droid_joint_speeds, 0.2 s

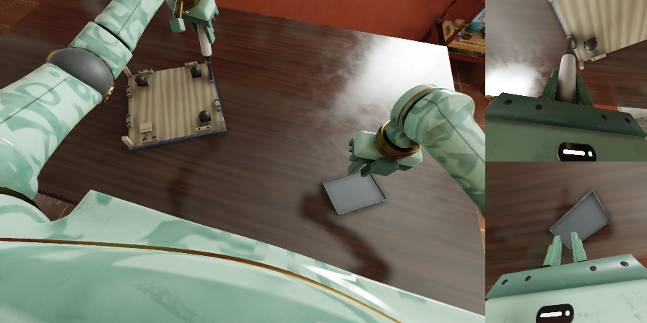R joints 48 39 -51 118 109 -138 -72, 408 -188 863, 0 0 -100, 9 -100 0, 20. L joints 68 26 -35 65 79 -109 42, 671 293 936, 32 -6 -95, 17 99 0, 30. Torso joints 307. Base. Camera 137 18 1321, 42 13 -90, 29 -96 0

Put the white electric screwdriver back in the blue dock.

[0.00, 0.00, 0.00, 0.00, 0.00, 0.00, 0.00, 0.82, 0.00, 0.00, 0.00, 0.00, 0.00, 0.00, 0.00, 1.00, 0.000, 0.000, 0.000, 0.00]
